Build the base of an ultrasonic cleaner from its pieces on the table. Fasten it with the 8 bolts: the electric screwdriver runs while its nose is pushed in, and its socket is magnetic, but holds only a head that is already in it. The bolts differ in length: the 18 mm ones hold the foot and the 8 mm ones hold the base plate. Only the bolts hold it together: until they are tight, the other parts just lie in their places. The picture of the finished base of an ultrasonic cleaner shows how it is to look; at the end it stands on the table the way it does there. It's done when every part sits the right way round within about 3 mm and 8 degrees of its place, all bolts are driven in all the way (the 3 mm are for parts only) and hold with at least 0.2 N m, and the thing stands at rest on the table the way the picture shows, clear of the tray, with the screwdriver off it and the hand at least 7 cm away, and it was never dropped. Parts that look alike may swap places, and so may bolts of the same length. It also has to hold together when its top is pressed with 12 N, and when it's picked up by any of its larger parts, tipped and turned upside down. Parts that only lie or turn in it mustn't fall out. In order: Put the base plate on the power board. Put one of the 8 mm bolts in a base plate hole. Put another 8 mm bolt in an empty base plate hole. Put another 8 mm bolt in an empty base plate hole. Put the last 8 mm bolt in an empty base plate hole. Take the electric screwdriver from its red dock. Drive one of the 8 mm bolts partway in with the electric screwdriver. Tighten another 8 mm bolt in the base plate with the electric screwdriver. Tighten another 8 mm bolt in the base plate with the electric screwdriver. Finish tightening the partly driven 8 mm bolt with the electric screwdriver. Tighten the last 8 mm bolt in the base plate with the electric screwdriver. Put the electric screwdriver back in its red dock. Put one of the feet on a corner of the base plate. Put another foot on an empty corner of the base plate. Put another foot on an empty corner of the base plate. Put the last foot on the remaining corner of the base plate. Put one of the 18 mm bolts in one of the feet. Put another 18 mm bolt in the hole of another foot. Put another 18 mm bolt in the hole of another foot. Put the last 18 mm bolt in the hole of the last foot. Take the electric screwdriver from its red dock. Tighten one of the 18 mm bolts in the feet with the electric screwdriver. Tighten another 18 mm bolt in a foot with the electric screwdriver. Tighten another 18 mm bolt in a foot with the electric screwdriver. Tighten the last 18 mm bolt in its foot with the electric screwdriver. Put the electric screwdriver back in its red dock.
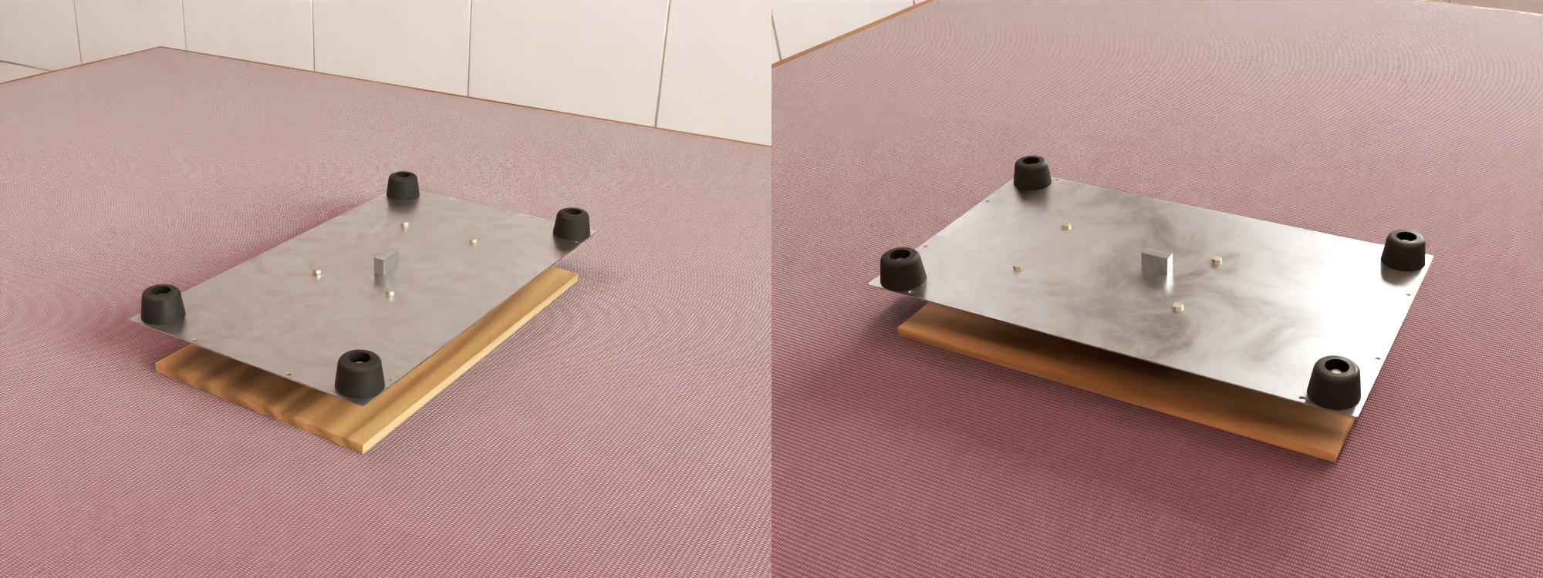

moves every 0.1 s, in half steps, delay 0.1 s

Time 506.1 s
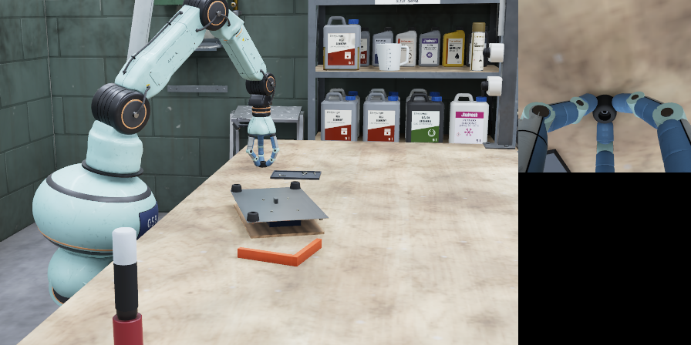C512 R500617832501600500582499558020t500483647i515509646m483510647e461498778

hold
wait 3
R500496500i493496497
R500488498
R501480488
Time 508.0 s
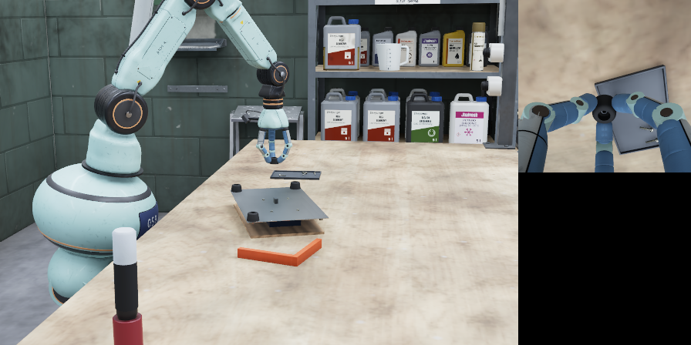C512 R509605783500600500582500558020t500483647i515509646m482510647e455482749

R520490403
R520490403
R520490403
R520488405
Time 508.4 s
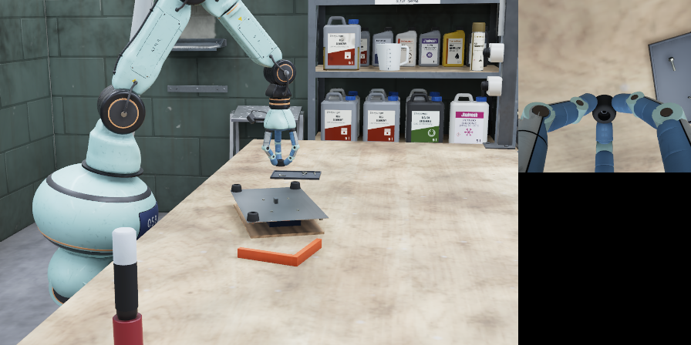C512 R514603762500600500582500558020t500483647i515508646m482510647e453480741

R520486405
R520486403
R520486405
R520488407i494497497
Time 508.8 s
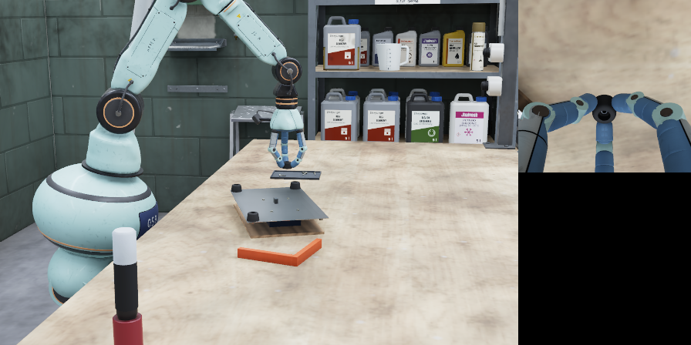C512 R518600741499600500582501558020t500483647i515508646m482510647e453480734

R520490403
R518494403
R518496403
R522498403
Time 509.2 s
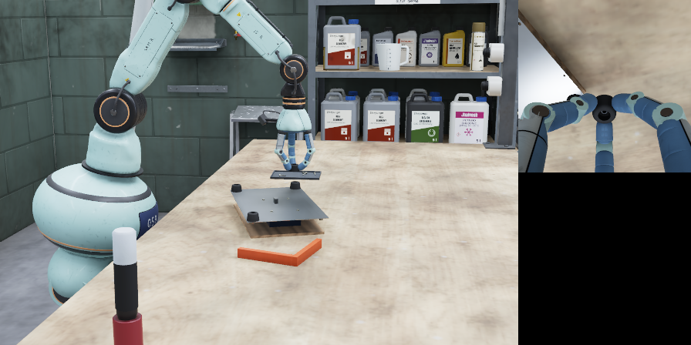C512 R522598719499600500582501558020t500483647i515509646m482510647e455482728

R524500407
R522500405
R520500405
R520500407
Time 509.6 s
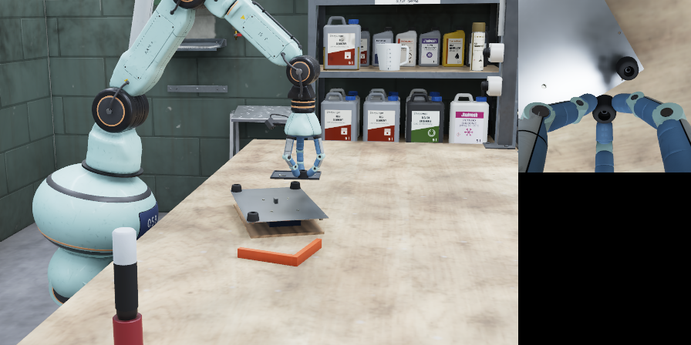C512 R526598698499600500582501558020t500483647i515509646m482510647e460486721

R522500405
R524498405
R524498403
R522498403
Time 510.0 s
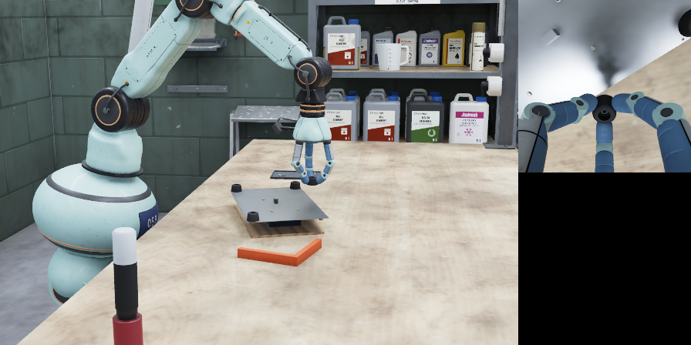C512 R532597675499600500582501558020t500483647i515508646m482510647e465493711

R522500403
R520504405
R520508407
R516514417
